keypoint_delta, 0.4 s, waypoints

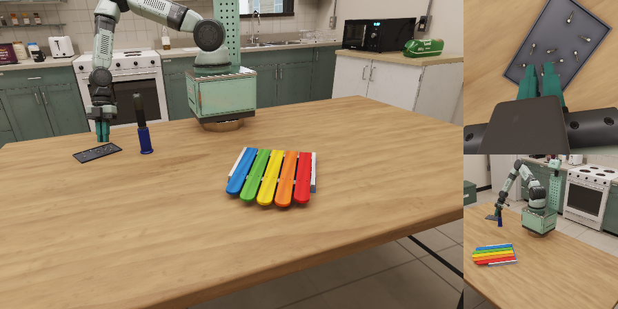R -494 384 974, -1 92 -39, -100 0 3, 11. Camera 431, -2 43 90, 100 4 0

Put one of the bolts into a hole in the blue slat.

R502544547498439414498439414
